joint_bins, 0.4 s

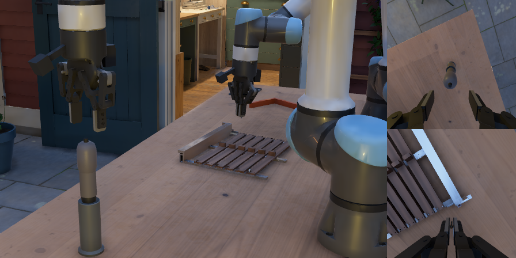R joints 18 9 123 134 89 145, 464 -139 84, 3 4 -100, 80 -60 0, 6. L joints -42 1 103 104 90 25, 511 643 256, -1 0 -100, 92 -39 -1, 63. Camera 13 1418 513, 35 -89 -29, -93 -37 1

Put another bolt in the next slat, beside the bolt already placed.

174 156 82 83 145 139 0 128 128 128 128 128 128 187
